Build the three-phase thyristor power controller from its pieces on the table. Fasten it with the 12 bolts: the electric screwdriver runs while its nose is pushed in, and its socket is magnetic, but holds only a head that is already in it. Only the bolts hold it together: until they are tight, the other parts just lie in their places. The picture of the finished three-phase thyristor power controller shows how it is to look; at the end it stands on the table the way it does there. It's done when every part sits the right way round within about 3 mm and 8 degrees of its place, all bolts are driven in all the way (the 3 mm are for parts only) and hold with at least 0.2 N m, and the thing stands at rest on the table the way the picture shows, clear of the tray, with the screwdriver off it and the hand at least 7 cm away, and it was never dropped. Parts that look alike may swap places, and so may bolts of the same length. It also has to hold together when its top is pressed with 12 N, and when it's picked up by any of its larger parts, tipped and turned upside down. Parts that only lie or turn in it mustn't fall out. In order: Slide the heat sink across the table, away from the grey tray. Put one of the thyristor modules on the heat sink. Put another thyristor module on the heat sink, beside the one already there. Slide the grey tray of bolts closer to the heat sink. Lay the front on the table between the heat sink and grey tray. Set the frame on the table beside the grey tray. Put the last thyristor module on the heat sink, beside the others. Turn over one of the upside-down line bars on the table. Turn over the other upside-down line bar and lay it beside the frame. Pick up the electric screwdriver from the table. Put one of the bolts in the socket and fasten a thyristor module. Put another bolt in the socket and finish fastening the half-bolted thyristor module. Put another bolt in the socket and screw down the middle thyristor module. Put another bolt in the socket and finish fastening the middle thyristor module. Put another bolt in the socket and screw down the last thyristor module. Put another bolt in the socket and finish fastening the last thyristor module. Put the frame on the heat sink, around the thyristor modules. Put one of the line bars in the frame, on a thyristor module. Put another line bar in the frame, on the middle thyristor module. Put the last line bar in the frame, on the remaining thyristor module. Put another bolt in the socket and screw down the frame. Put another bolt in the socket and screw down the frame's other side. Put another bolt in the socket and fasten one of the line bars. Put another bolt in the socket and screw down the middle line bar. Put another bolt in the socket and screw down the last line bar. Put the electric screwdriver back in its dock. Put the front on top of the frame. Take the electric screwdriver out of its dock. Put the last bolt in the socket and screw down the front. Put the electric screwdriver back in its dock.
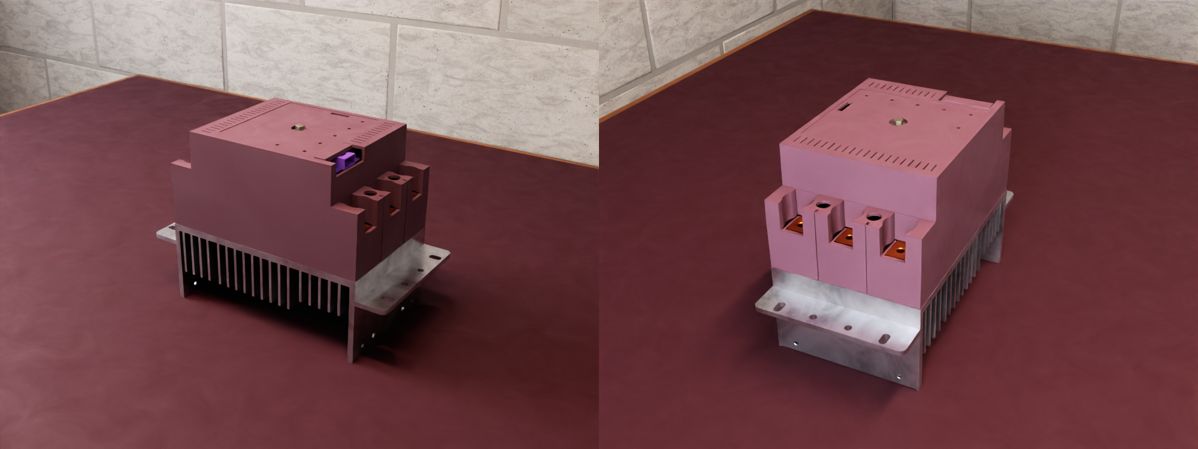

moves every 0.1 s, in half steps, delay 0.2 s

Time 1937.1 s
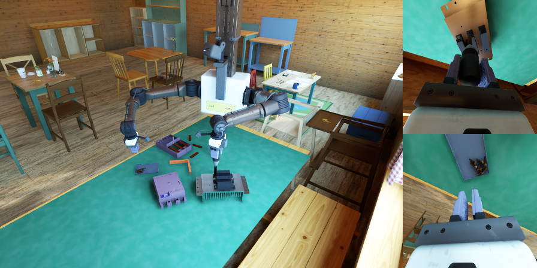C532 R397720548506599509496510401012e393660624 L519687494498600501547500588037e596625521

R507478501496430486500
R507482501496430486500
R507484504494432485500e500492497
R507486504494432485500
R506488502493432484500
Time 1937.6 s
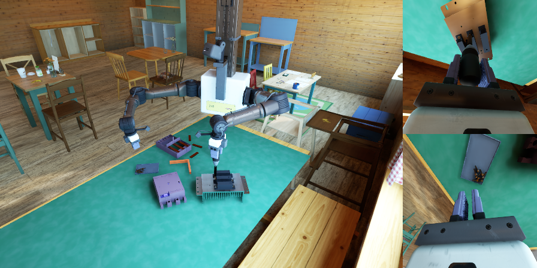C532 R399712549511599513562503421012e393659624 L519687494498600501547500588037e596625521

R509494502494432482500
R509496502493432484500
R507500504491434482500
R506504502491434482500
R507506501490434481500e501502496
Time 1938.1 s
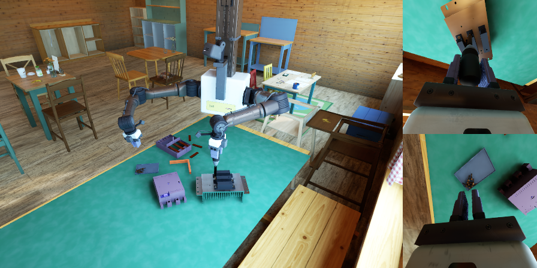C532 R402710549517597516595487472012e393659623 L519687494498600501547500588037e596625521

R509508502488432483500 Le497496500
R507510501487434481500
R507512501488434480500
R507520501488434480500
R509522502485434480500
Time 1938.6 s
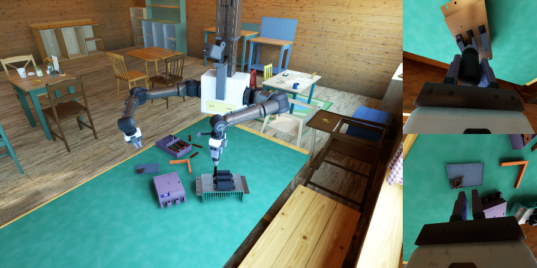C532 R404711550523595519590472533012e393659623 L519686494498600500547500588037e595624521

R507526504485436480500
R506528502484436479500
R506530502484436479500
R507532501482434478500
R509536502482434478500
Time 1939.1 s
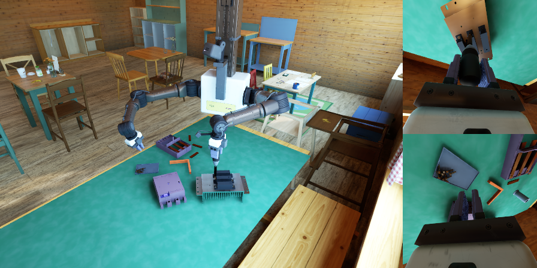C532 R406717551529593523550465580012e394664621 L519687494498600501547500588037e595625521

R509540502482436478500
R506546502481438476500
R506552502481438476500e506522492
R506560502479438475500
R507566501478438476500
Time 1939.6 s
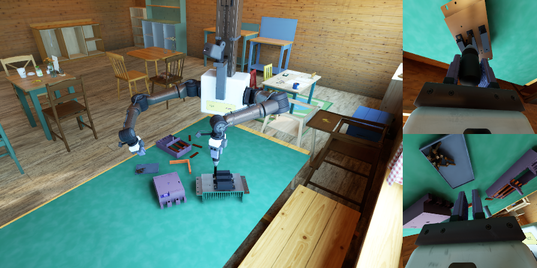C532 R408726551533591526495474596012e395671620 L519686494498600501547500588037e595625521

R506562502483448480500
R504550501486462486500
R503528500491480492500
hold
hold
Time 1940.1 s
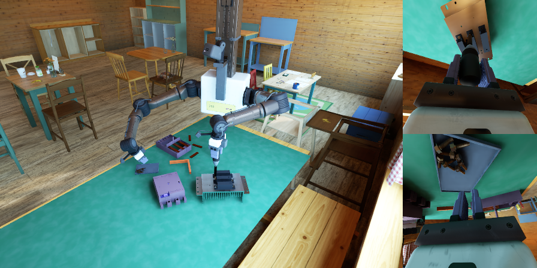C532 R410742552538588529442498582012e398679617 L519686494498600501547500588037e595625521

R498500499500500500500
R500500500
hold
hold
hold
hold
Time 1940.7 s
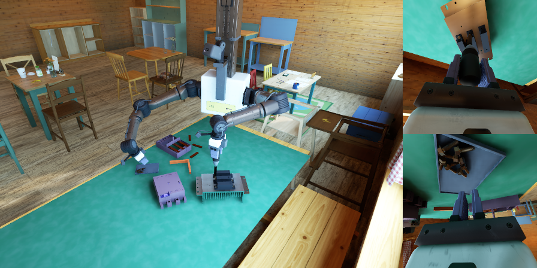C532 R410744552538588529440500580012e398679617 L519687494498600501547500588037e595625521

hold
hold
hold
hold
hold
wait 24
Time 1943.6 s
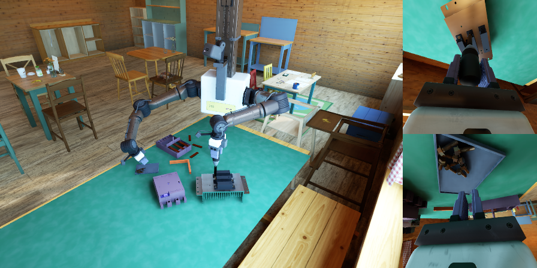C532 R410744552538588529440500580012e398679617 L519687494498600501547500588037e595625521

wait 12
R496508499
R490520497
R488530495
R490534497
R494530498
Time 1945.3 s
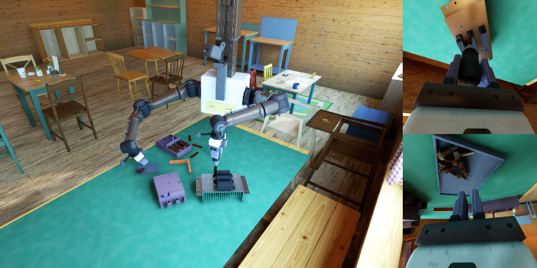C532 R409746552538588529440500580012e399680616 L519687494498600501547500588037e595625521

R496522499
R498518499
R498518499
R500520503
R503520505502500501488
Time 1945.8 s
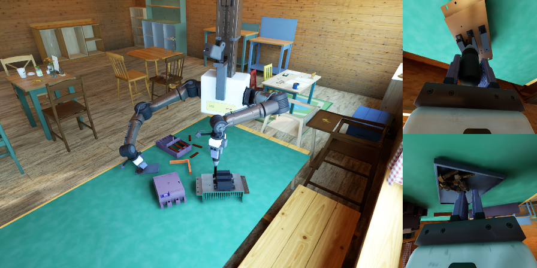C532 R407752551538588529440500580012e401683614 L519686494498600501547500588037e595625521

hold
hold
hold
hold
hold
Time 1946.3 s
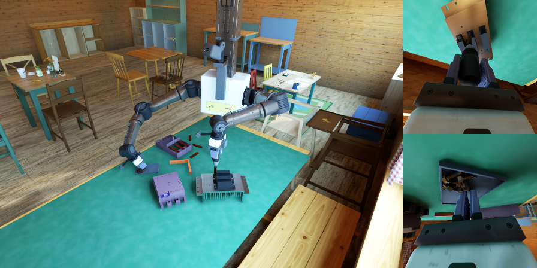C532 R407752550538588528440501580004e401683614 L519687494498600500547500588037e595625521

hold
hold
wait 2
R505520509504500501514
R505520509504500501512
hold
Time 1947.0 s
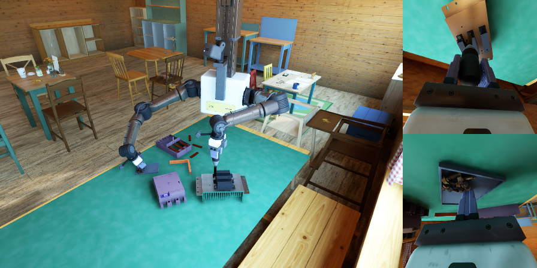C532 R406752551538588528440501580000e401683614 L518686494498600500547500588037e595625521

R506520508503500500500
hold
R509520505
R509518505
R509500505e497492500
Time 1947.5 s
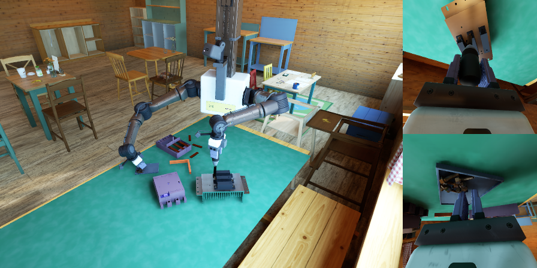C532 R406752551538588528440500580011e401683614 L518686494498600501547500588037e595625521

R511476506
R507454504
R497444500
R494462498
hold
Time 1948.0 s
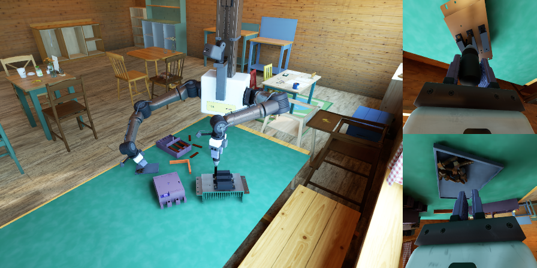C532 R407746552538588529440499580012e399681615 L519686494498600501547500588037e596625521

hold
hold
hold
hold
hold
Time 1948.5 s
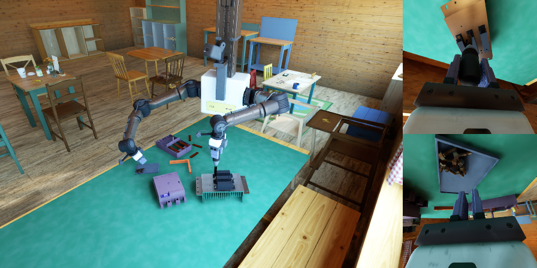C532 R407742552538588529440499580012e398679616 L519686494498600501547500588037e595625521

hold
hold
hold
hold
hold
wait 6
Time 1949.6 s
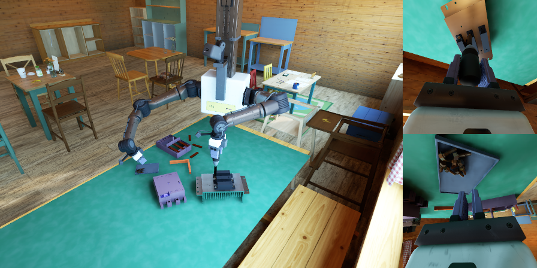C532 R407742552538588529440499580012e398679616 L519686494498600501547500588037e595625521

hold
hold
hold
hold
hold
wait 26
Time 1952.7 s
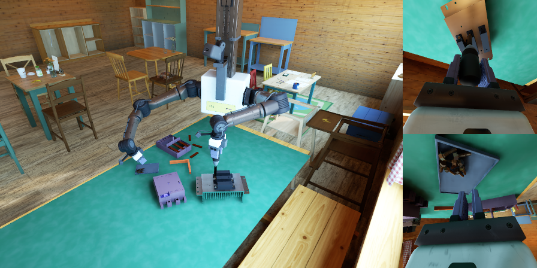C532 R407742552538588529440499580012e398679616 L519687494498600501547500588037e595625521

hold
hold
hold
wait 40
R500500500503508503503
R498500499506522508500
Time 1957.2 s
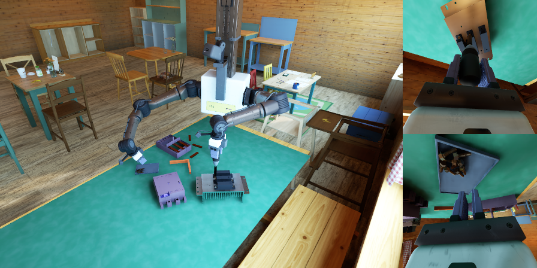C532 R407742552538588529440499580012e398679616 L519687494498600501547500588037e595625521

R497502497511536515500
R494502498517550520495
R494500498521558525500e497488500
R494500498521562525500
R493500496519564524500
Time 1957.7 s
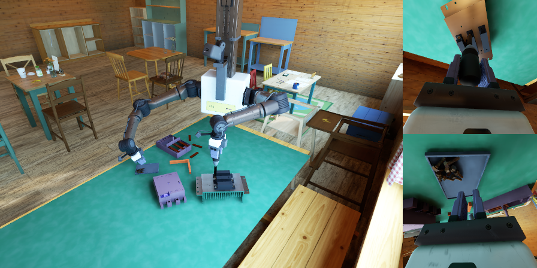C532 R406743551536589527462488592015e398678617 L519687494498600501547500588037e595625521

R494502498518564522500
R494500498518564522500
R494500498518564522500e499490502
R493500496518564522500
R493500496516564521500
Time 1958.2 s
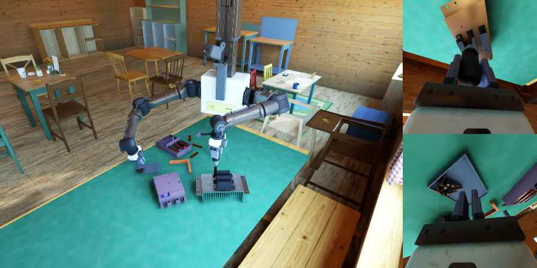C532 R405743551531592524522469592010e397677618 L519687494498600501547500588037e595625521

R493504499516564521500
R494502501515566520500
R494500498513566521500e495490503
R493500496513566521500
R493500496513566519500
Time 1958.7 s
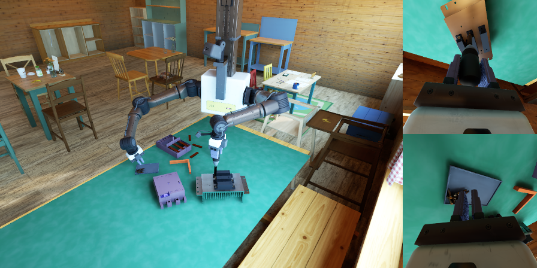C532 R403744550526594520578467553010e397675618 L519687494498600501547500588037e595625521

R494500498512566517500
R494500498510566519500
R494500498510568519500
R494500498509568518500e497490503
R493500499509568518500
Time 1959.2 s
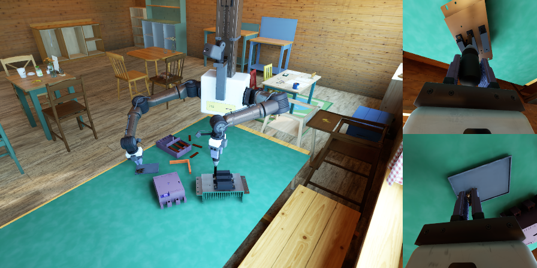C532 R401744550520597517598481495010e396674619 L519686494498600501547500588037e595625521

R493500499509568518500
R494500498507568516500
R494500498506568515500
R493500496506568515500
R491500498506568515500e499492502
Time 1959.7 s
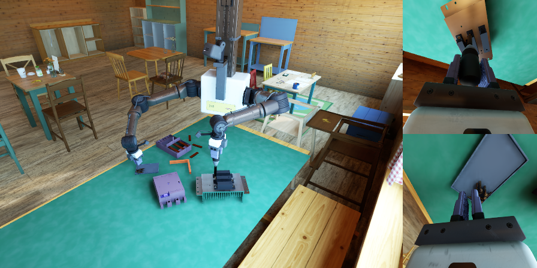C532 R399744549514598514578498438010e395672620 L519687494498600501547500588037e595625521

R493500499506568515500
R493500499504568514500
R493502499503568513500
R493500499501568514500
R494500498501568514500e497494503
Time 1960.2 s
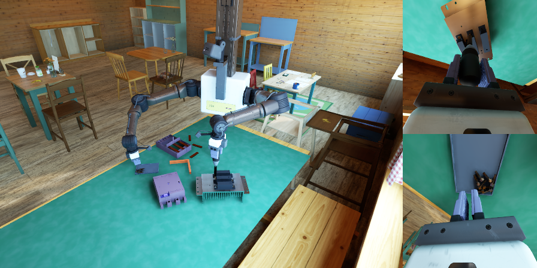C532 R397744549509599512533508406010e395671621 L519687494498600501547500588037e595625521

R495500496500570513500
R494500498500570513500
R494500498498570512500
R494500498498568512500
R494500498497568510500e499496502
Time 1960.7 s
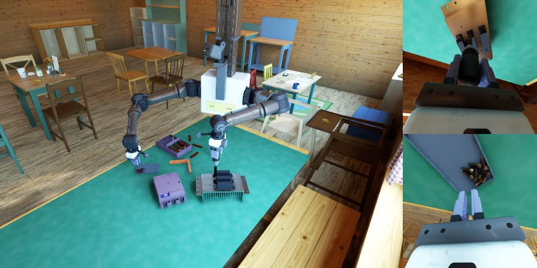C532 R395744549503600509470509405010e395671622 L519686494498600501547500588037e595625521

R494502498497570510500
R493500499498562509500
R496500499498550506500
R496500499496534505500
hold
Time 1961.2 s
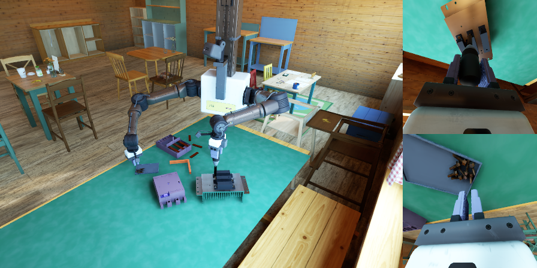C532 R394744549498600506418502443010e394671623 L519687494498600501547500588037e595625521

R500500500500504500500
hold
hold
hold
hold
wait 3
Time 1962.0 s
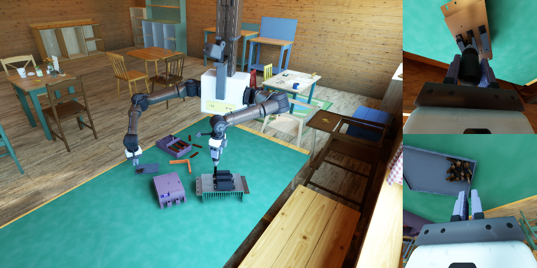C532 R394744549497600505412500453010e394671624 L519687494498600501547500588037e595625521

hold
hold
hold
hold
hold
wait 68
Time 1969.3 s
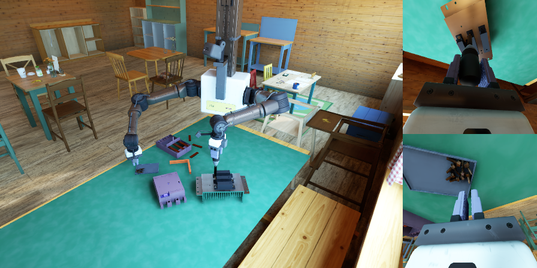C532 R394744549497600505412500452010e394671624 L519687494498600501547500588037e595625521

hold
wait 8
R498500499500498500496
R501498498498488499500
R503498497497474497500
R503498497495456496500
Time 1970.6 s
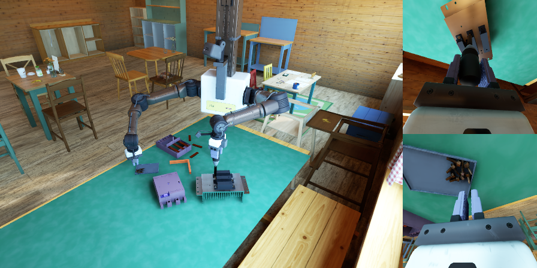C532 R394744549497600505412500452010e394671624 L519687494498600501547500588037e595625521

R505498497492440494500e496494507
R508498494491432492500
R508498494489430494500
R509498495489432494500
R508498496488432495500
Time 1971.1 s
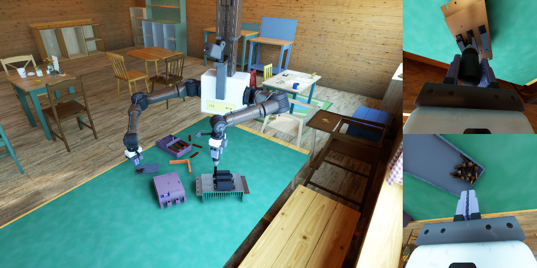C532 R394744548500600500435500424002e394670625 L519686494498600501547500588037e595624521

R507498495487432497500
R507498495486430498500e495498509
R509498495484430500500
R508498494486432501500
R507498495485432503500
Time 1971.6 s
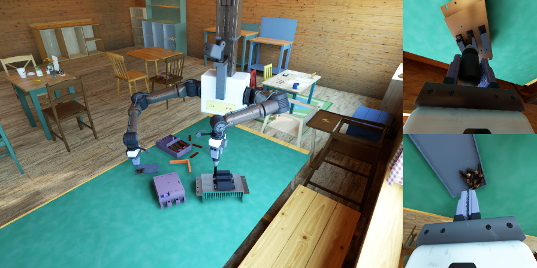C532 R396743547507599492492492401002e393671628 L519687494498600501547500588037e595625521

R505498494482432503500
R507498495482434503500
R509498495483432504500e499498507
R509496495481432507500
R508496494478434508500
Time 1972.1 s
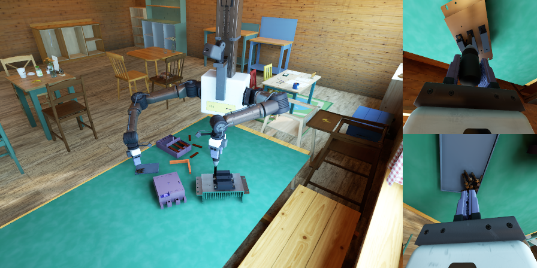C532 R398743545514597482556478420002e392672631 L519686494498600501547500588037e595625521

R507500495478434508500
R508500496480434509500
R508498494478434511500
R508498494475436511500e499500507
R508498496474436512500
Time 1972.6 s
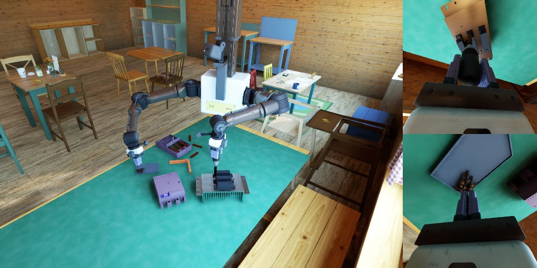C532 R401742544520595475592473472002e392673633 L519687495498600501547500588037e595625521

R508498496473436514500
R509498495474436515500
R508498496473436517500
R507496495476444514500
R503498497480458512500
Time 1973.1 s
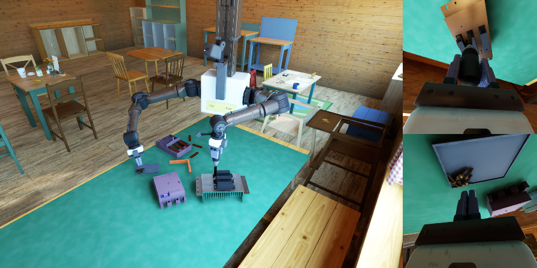C532 R403742543526591467593485533002e392674635 L519687495498600501547500588037e595625521

R500498497488476508500
R501498498495490503500
hold
R500500500
hold
